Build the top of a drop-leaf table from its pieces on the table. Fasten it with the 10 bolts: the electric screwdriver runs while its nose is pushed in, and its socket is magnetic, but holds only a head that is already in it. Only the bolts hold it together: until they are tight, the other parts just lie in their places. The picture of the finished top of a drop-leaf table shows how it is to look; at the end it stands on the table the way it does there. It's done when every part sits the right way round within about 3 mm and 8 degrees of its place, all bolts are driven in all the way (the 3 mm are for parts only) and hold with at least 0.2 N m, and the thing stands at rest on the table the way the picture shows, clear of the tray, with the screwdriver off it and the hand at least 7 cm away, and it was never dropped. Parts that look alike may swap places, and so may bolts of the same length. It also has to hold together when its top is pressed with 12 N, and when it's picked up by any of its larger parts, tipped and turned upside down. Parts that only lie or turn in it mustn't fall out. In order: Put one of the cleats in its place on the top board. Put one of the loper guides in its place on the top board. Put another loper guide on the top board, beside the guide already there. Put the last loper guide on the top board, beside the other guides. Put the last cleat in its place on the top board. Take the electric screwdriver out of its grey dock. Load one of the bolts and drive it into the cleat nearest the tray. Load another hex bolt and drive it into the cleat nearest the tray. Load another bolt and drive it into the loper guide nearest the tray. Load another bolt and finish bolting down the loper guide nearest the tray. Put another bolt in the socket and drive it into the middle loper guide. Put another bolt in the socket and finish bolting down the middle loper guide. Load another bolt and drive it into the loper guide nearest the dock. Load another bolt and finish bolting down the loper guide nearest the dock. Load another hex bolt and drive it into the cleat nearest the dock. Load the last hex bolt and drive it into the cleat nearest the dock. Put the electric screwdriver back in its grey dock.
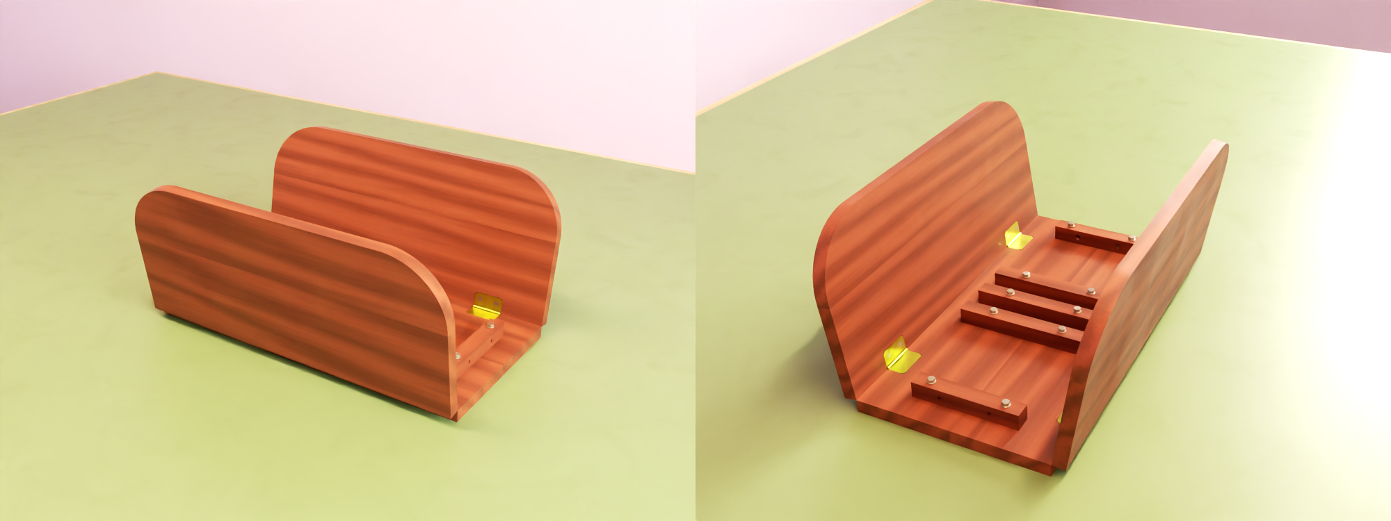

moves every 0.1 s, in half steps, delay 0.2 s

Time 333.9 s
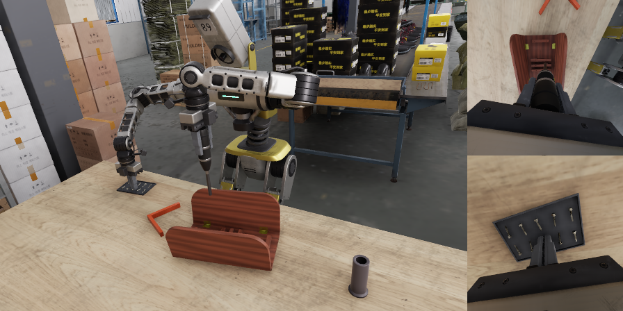C526 R372674551500600500589500454002e382588615 L469594457500600500551500586038e539555457

R508456488496494495500 L455510516
R527462461488478481500 L445512520
R547474436479464470500 L444512521
R557484421471458464500 L443510519
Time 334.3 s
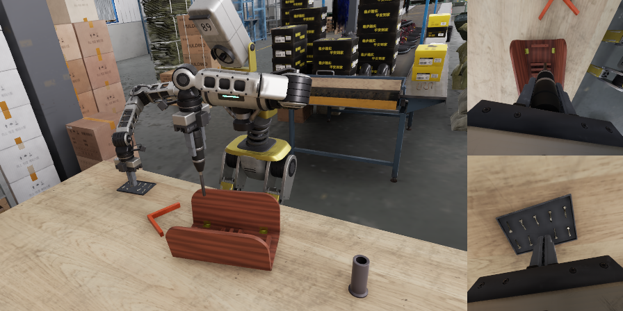C526 R374668548503600497590496457002e382587616 L462595459500600500551500586038e534555458

R560488413464456465500 L443510519
R562490412459456467500 L442512521
R564490414455456469500 L443512523
R562488414453458469500 L444512523
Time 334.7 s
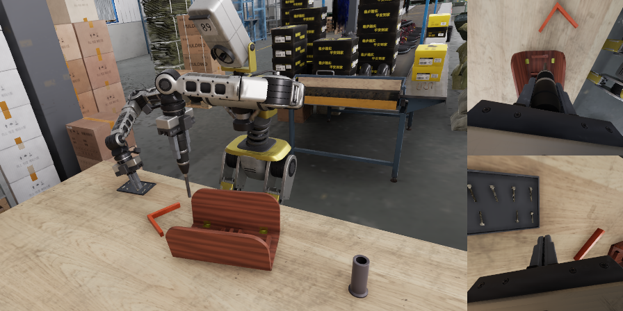C526 R386664531532593481594466492002e380591610 L449598464500600500551500586038e522556460

R562486412450462473500 L444510521
R561486415446466474500 L443512519
R559484418443468476500 L447514519
R559484416440472479500 L458518515
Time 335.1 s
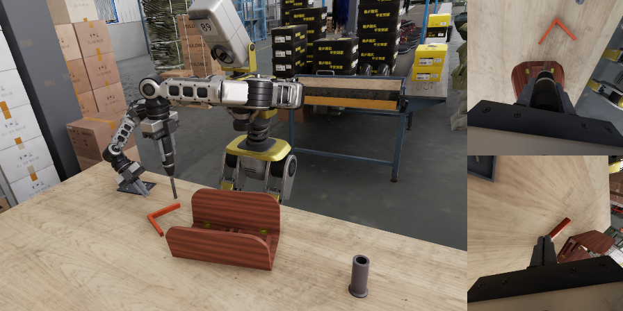C526 R400662511560572464580451535002e380600600 L437601468500600500551500586038e509557465

R559484416438476480500 L471522509
R559482416438480480500 L485524506
R557482417437484482500 L495520504
R554482420435488483500
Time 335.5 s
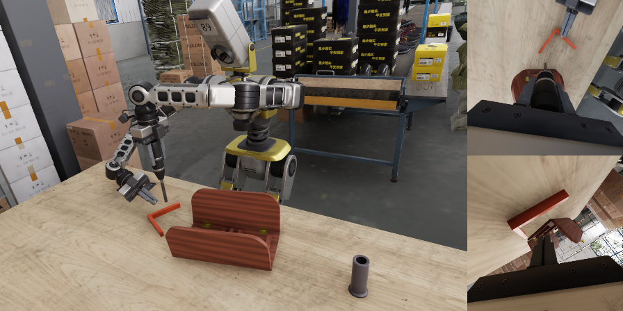C526 R413658493578541452562464570002e384613588 L428606471500600500551500586038e500560470

R551484428440492485500 L502500499
R540486443454496488500
R525490462469500493500
R512494482484500498500
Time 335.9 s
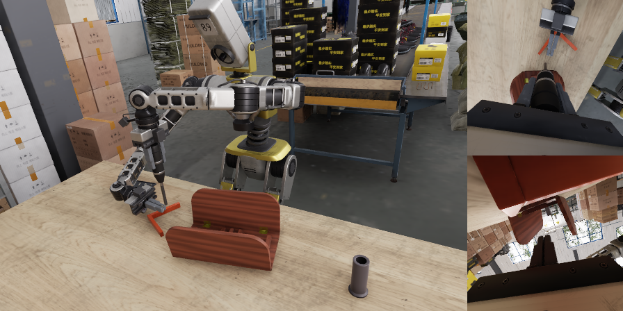C526 R424654476585507448552493585002e396627572 L428609471500600500551500586038e500561470

R503500497496500500500
R500500500
hold
hold
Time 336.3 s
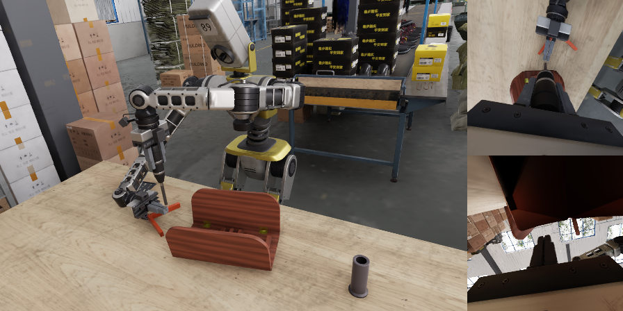C526 R426653473585500448552500585002e401630566 L428609471500600500551500586038e500561470

hold
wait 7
R500500500500500500509
R506496498
R510492494
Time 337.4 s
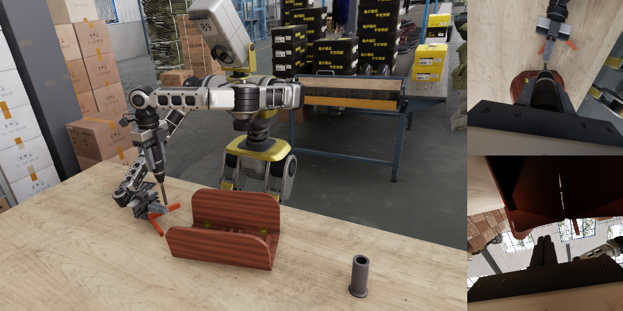C526 R426654473585500448552500585002e401630566 L428609471500600500551500586038e500561470

R513490495e496494500
R509490496
R504490498
R502490499
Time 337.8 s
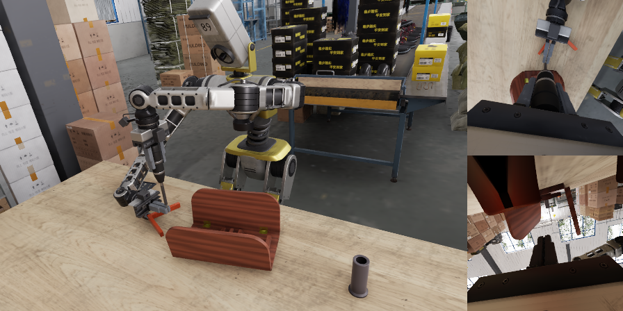C526 R429652472585500448552500585002e400629566 L428609471500600500551500586038e500561470

R500490500
R498488501
R498480501
R497472499
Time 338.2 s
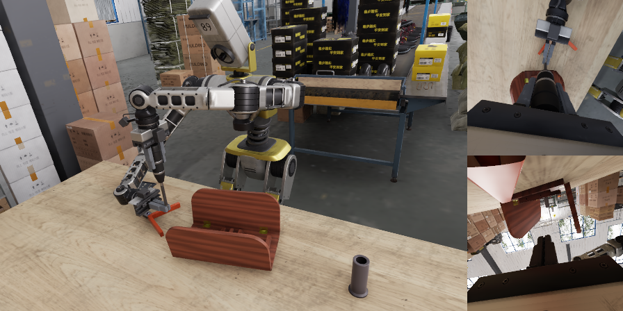C526 R429650471585500448552500585002e399629567 L428608471500600500551500586038e500561470

R499480498
R500486500
R500490500
R500494500
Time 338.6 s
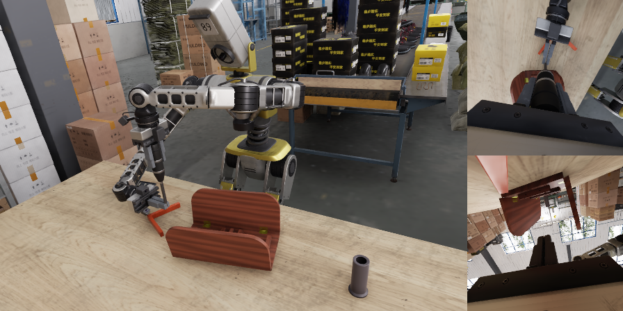C526 R428647471585501448552500585002e398628568 L428607471500600500551500586038e500560470

R500502500
R502508499
R503508501
R503502501
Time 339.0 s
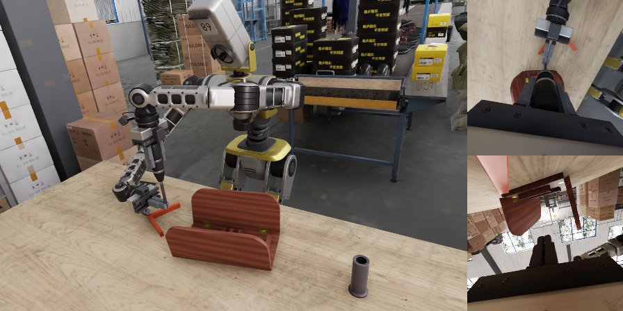C526 R428648471585501448552500585003e398628568 L428608471500600500551500586038e500560470

hold
R500498500
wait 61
R500500500500500500514
R500500500500500500512
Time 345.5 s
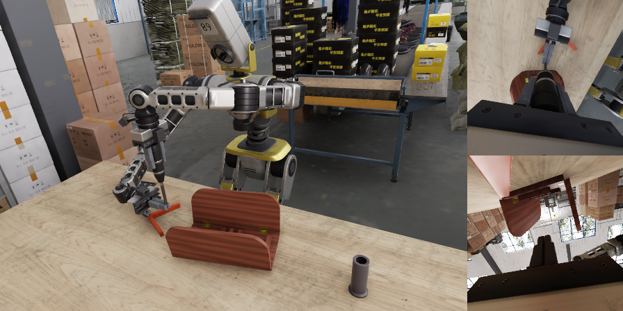C526 R429649471585500448552500585002e399628567 L428608471500600500551500586038e500561470

hold
hold
hold
R501500502
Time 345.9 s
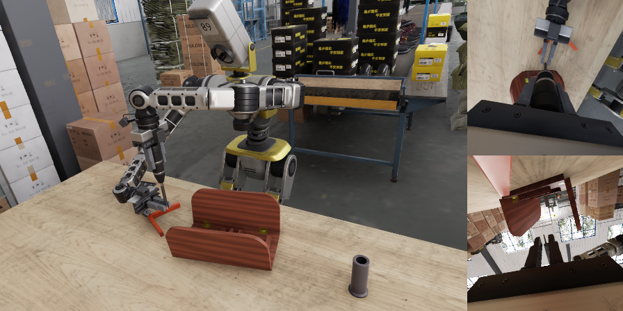C526 R428648471585500448552500585014e399628567 L428609471500600500551500586038e500561470

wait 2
R496500502 L500492500
R479500513 L500474500
R461500527503500501500 L503460497500502500500
R449506544517500504500 L520476475500508500500
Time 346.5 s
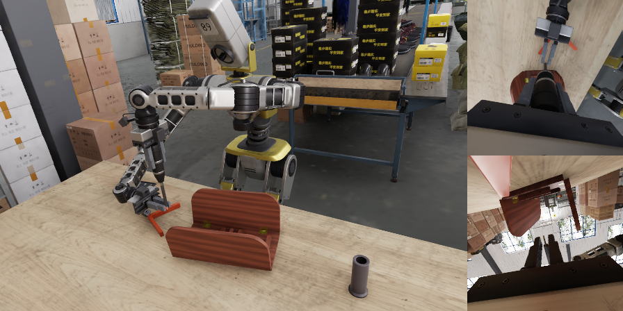C526 R428648472585500448552500585014e399628567 L428608471500600500551500586038e500561470

R448512558531502507500 L539504452500516500500
R453520571548504513500 L551530434500520500500
R459526579563508518500 L554544431500522500500
R460526583568514518500 L554550431500522500500
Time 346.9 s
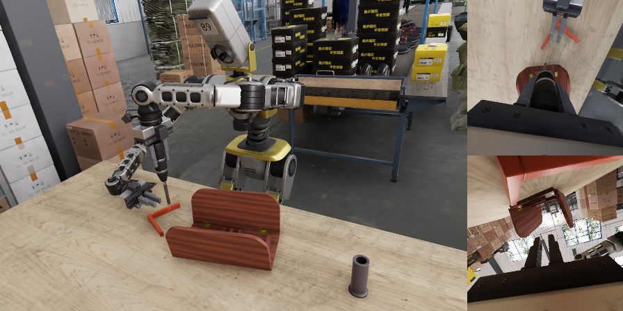C526 R417650482584513448553488584014e393625575 L434605464500600500558500581038e504559468

R460524583568518518500 L552550436499520498500
R457526584567524521500 L536546455499514498500
R453526586563528522500 L520540479500508500500
R454524588561532523500 L506524493
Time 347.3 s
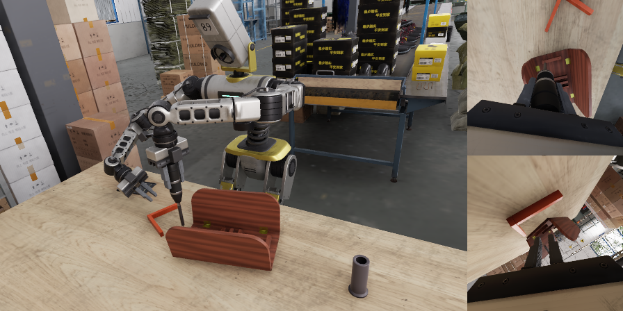C526 R408656501574549455566458562014e383611592 L445617450501600500570500571038e515566460

R455522587558534526500 L502506499
R455520587554538528500
R455520587552542528500
R454518588549546530500
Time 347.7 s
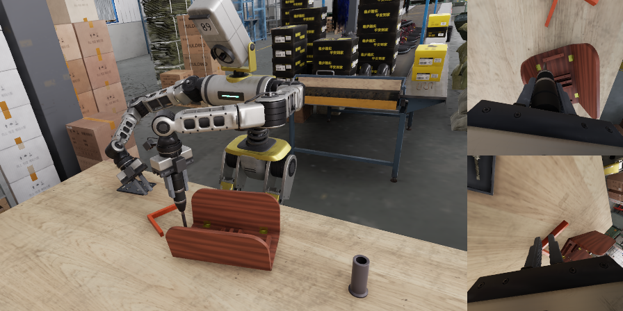C526 R398661520552579468586453522014e380597604 L447622448500600500572500570038e518569459

R452518589544548534500
R452516584538548536500
R454514579534546536500
R463510564525536529500
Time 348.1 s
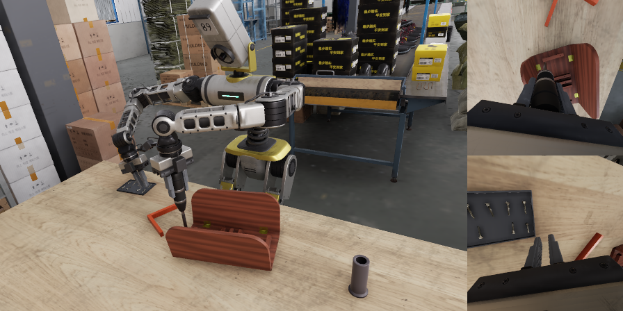C526 R388665539522597486594476477014e381589614 L447622448500600500572500570038e518569459

R475508545515526520500
R488504524509514511500
hold
hold
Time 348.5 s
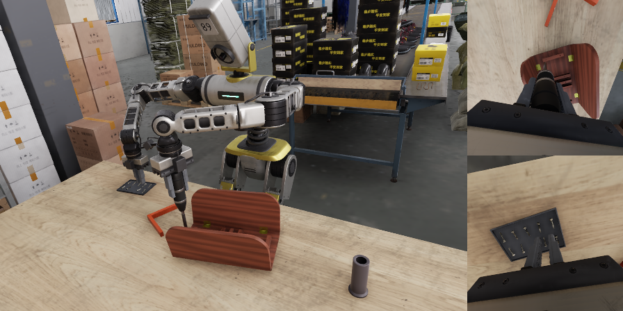C526 R381667551501600499588499452014e383585618 L447622448500600500572500570038e518569459

hold
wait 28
L499502503
L494510507
L491516510
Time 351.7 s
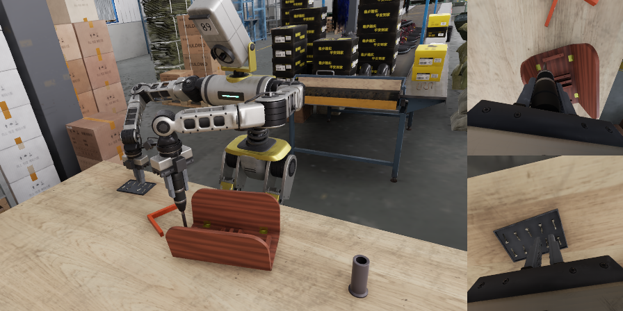C526 R381667552500600500588500452014e383585618 L447622448500600500572500570038e518569459

L494514507
L497508503
R500500500
L500498500
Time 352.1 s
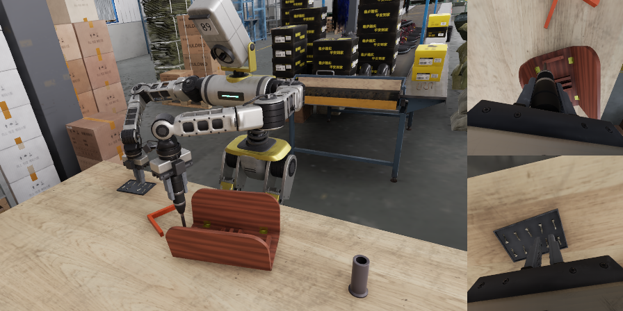C526 R381667552500600500588500452014e383585618 L445625449501600500572500570038e517570459

hold
hold
hold
hold
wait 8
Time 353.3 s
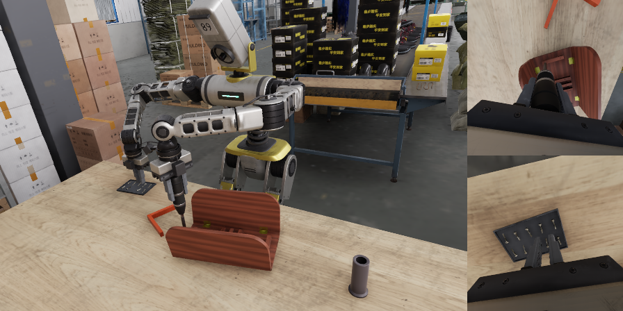C526 R381667552500600500588500452014e383585618 L445625449500600500572500570038e517571459

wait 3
L502500499
L503506501
L501506502
L500504500
L500504500
L500508500
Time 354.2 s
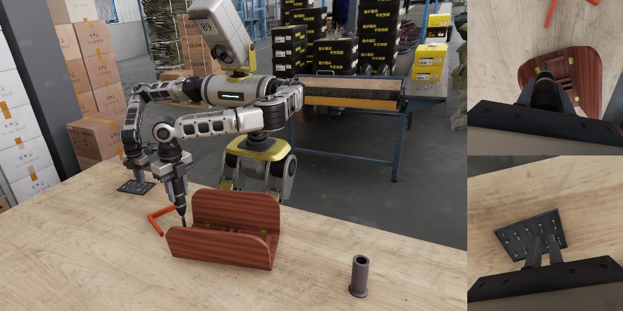C526 R381667552500600500588500452014e383585618 L446627450500600500572500570038e517571459

L500508500
L500508500
L500508500
L500508500
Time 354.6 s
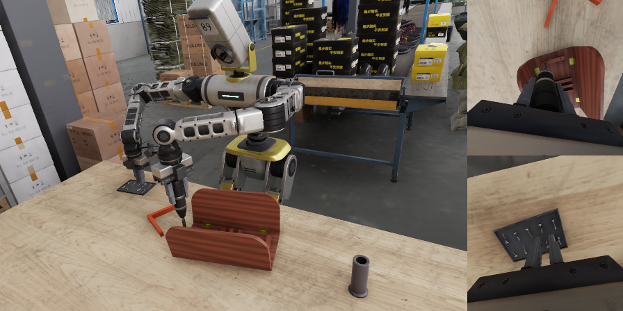C526 R381667552500600500588500452014e383585618 L446629449500600500572500570038e517572459

hold
hold
L500498500
hold
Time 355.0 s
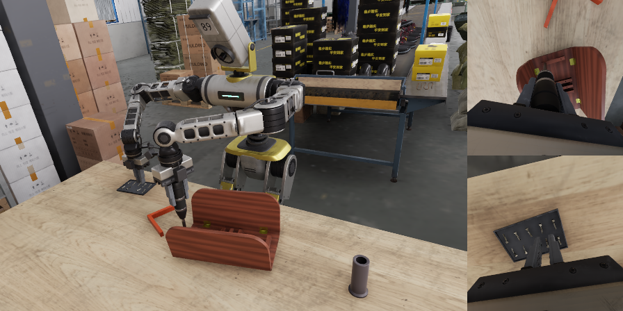C526 R381667552500600500588500452014e383585618 L445630450500600500572500570038e517573459

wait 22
L502504499
L502506499
L503508501
L503508501
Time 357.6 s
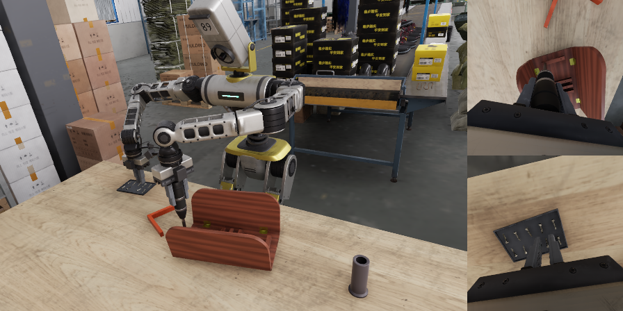C526 R381667552500600500588500452014e383585618 L446630450500600500572500570038e517573458

L503510501
hold
hold
hold
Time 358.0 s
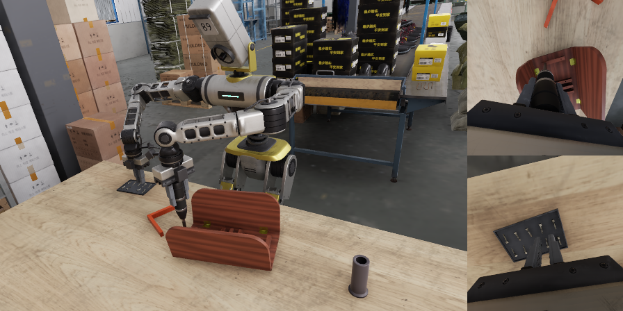C526 R381667552500600500588500452014e383585618 L446630450500600499572501570038e517573458

hold
hold
hold
L502510499
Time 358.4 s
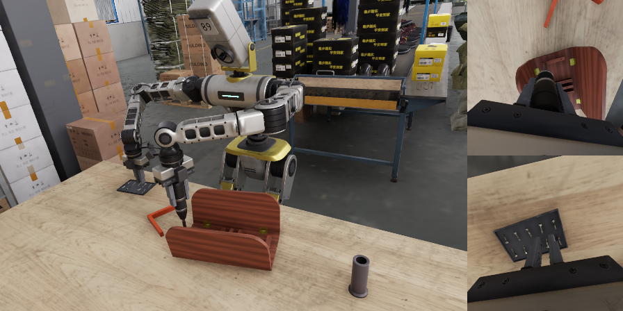C526 R381667552500600500588500452014e383585618 L446630450500600499572501570038e517573458

hold
hold
hold
L501510502
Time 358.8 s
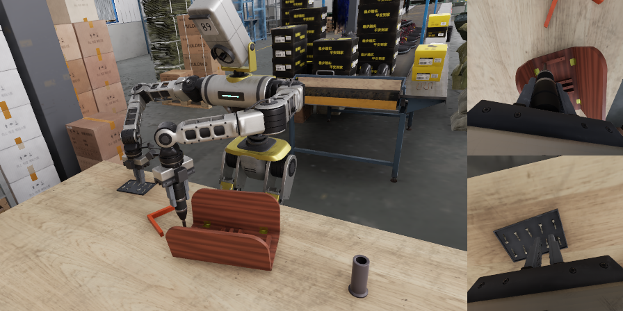C526 R381667552500600500588500452014e383585618 L446631450500600499572501570038e517573458

hold
L502510499
L502510499
hold
